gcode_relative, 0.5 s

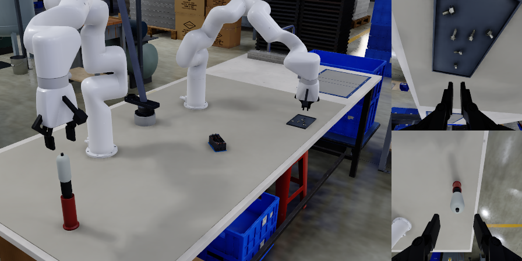R 346 -721 293, 0 0 -100, 0 -100 0, 60. L 583 516 71, -10 33 -94, -96 -28 0, 13. Camera 1234 -1352 788, -52 75 -41, 82 58 2

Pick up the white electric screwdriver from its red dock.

T1 G91 G1 X-1.2 Y-1.0 Z-55.3
